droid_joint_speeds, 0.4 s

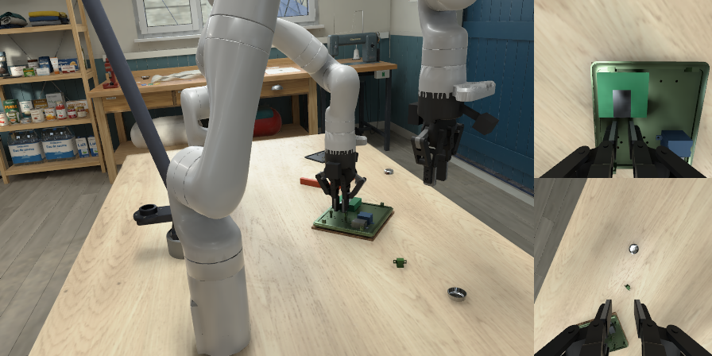R joints 30 22 25 98 -11 63 -62, 477 -240 981, 0 0 -100, -87 -50 0, 30. L joints 72 47 50 110 -49 48 -45, 388 50 808, 0 0 -100, 76 -65 0, 14. Camera 71 -945 1265, 12 93 -34, 99 -16 -7

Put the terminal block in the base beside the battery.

[0.00, 0.00, 0.00, 0.00, 0.00, 0.00, 0.00, 0.64, 0.03, -0.06, 0.05, -0.02, 0.08, 0.06, -0.05, 0.83]
